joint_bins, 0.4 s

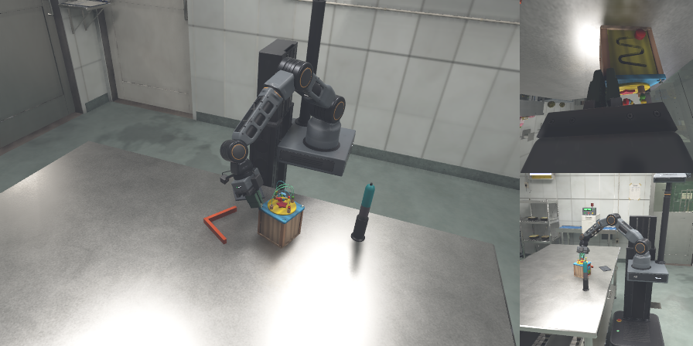R joints 111 47 82 30 62 -122, -46 -514 125, 45 -6 -89, 10 100 -1, 6. Torso joints 480. Base. Camera 270 -1441 872, -27 80 -54, 94 35 5

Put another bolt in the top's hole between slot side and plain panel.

128 129 127 128 128 128 0 128 128 128 128
